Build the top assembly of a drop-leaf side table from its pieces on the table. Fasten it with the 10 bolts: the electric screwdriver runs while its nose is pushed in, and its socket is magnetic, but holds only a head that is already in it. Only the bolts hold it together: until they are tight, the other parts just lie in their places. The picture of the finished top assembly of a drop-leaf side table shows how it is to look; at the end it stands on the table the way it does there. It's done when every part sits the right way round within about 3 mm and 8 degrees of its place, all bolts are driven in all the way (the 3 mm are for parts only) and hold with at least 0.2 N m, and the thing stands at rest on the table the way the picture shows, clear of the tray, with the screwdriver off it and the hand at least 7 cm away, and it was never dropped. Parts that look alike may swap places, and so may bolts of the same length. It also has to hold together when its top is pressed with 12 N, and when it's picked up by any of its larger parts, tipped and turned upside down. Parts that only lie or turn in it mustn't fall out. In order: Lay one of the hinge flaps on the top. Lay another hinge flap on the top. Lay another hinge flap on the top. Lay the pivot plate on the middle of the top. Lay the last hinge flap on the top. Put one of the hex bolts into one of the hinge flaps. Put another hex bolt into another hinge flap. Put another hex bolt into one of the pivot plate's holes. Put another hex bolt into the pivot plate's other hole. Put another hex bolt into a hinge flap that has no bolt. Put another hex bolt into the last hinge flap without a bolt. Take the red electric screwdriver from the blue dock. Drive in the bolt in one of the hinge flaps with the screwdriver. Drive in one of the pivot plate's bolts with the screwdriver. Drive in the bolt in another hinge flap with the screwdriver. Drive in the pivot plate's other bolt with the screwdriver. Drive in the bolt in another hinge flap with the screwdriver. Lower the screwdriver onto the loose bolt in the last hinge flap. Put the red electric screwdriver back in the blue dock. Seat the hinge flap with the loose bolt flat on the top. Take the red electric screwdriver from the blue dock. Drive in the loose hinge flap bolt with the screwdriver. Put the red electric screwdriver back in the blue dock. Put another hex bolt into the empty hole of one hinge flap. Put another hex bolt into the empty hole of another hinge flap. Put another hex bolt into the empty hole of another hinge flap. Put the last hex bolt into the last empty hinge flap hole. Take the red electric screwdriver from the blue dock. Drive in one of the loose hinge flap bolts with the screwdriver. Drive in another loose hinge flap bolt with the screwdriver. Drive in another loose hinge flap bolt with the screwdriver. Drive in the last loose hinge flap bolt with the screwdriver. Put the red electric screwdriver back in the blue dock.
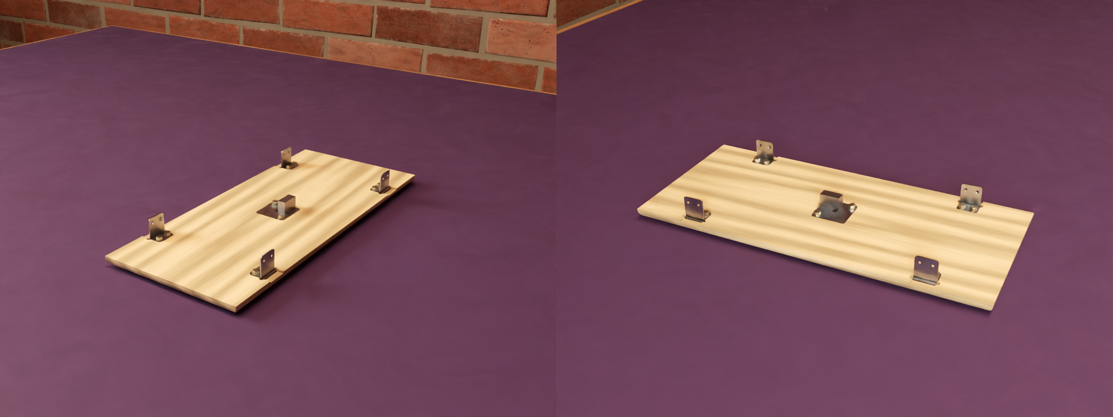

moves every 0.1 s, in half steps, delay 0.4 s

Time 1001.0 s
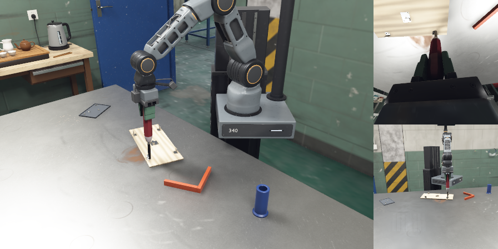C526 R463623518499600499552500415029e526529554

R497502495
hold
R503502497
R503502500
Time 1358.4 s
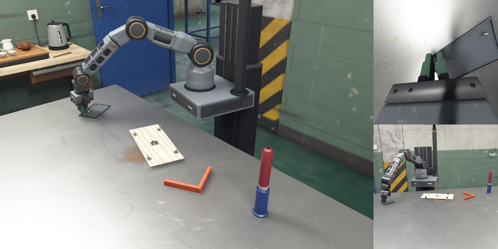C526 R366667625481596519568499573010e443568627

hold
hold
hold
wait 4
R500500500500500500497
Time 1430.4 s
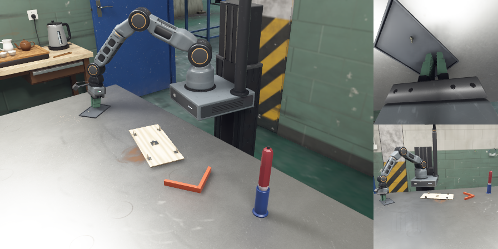C526 R379669641487599490441500581010e445560643

R500500500
hold
hold
hold
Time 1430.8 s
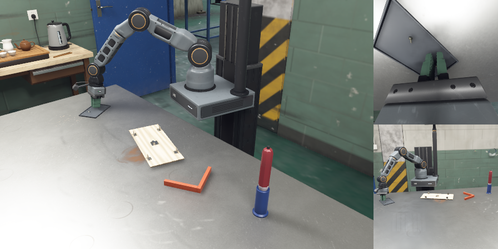C526 R378669642487599490442500581010e445560643

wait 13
R502492501
R504482498499496502500
R512478479499478502500
R523480453498458503500
R530486430496444502500
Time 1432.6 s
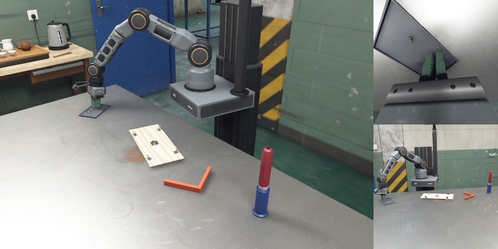C526 R379669642487599490442500581006e446560643

R533490417496436502500
R536492417495434501500
R538492418495432501500
R540494417495432501500
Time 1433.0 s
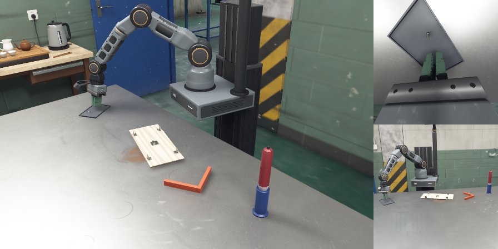C526 R383665633488598485422500563006e449555640

R538496418493432500500
R539494416493432500500
R539494416494432499500
R537494422494434499500
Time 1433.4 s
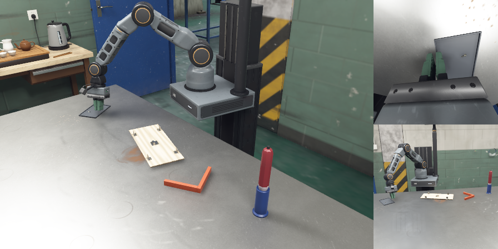C526 R391663615496597478402500517006e451553632

R537494427495434497500
R540496426495432497500
R543498421495432497500
R543496421496434495500
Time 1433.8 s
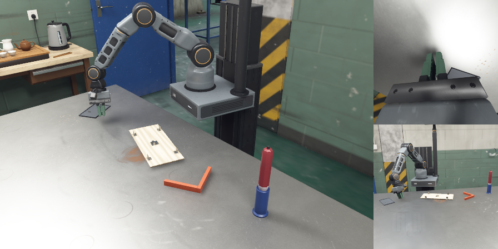C526 R400662597509596475406500467006e452553624

R543494421496434495500
R541494424496432495500
R539496428497432493500
R538494432498434492500
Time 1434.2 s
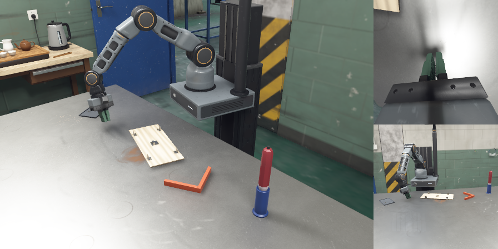C526 R409661581523595480434501425006e453555614

R541494436499434490500
R545494436499434490500
R549496438500434488500
R554496444501434487500
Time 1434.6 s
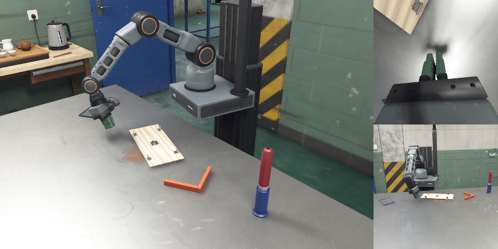C526 R417660565535593493479501402006e456560603

R559496449504434486500
R562496451506436485500
R564496452509434485500
R563494456512434484500
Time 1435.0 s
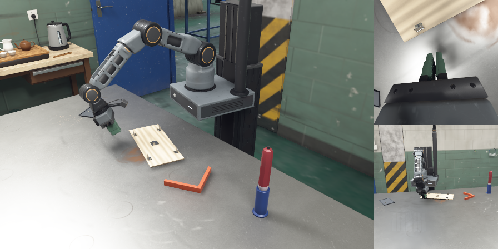C526 R427659552542590513529500404006e460567592

R565494462515436486500
R567496466517438487500
R568498468519438488500
R569498471521436492500
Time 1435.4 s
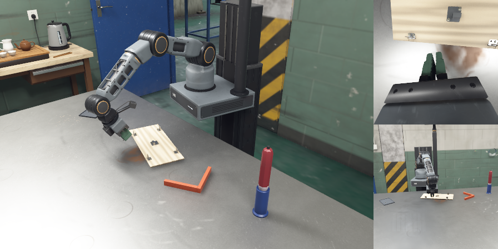C526 R441657542539583539571500430006e467575580

R569498471522436494500
R565498469523438497500
R564498466524436498500
R565498465525436501500
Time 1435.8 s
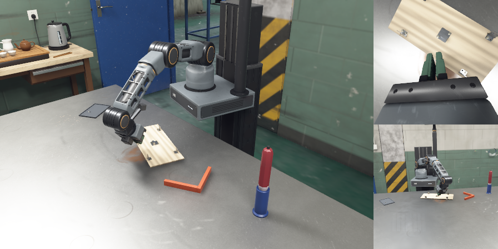C526 R455657535520573565596500470006e479583570

R567496466523438504500
R568498464521438508500
R567502461520438510500
R569502459521438512500
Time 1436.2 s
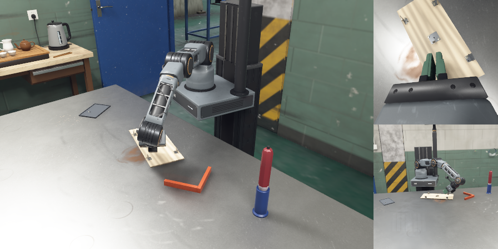C526 R469656527486560579598500518006e495592563

R570496460519436516500
R571494459516436516500
R569492455515436518500
R569494455511436521500
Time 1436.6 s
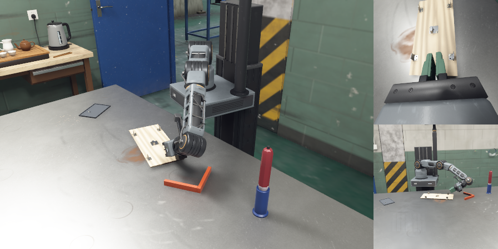C526 R484656518446545571580500561006e512599560

R572494454508438521500
R574494451507438523500
R570498449505438524500
R555508458501450517500
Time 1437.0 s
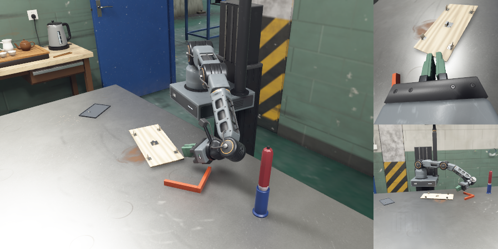C526 R499654509413529540542500591006e529600562

R537520473500464512500
R517522487499482506500
R505518496
R498510499
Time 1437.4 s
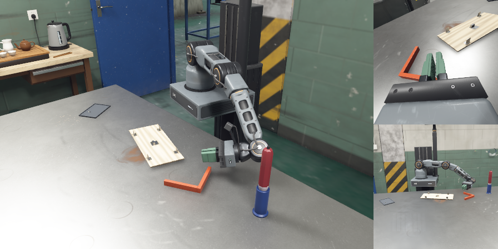C526 R513654499401514504504499600006e538601564

R497502501500500500500
R499500502
hold
hold
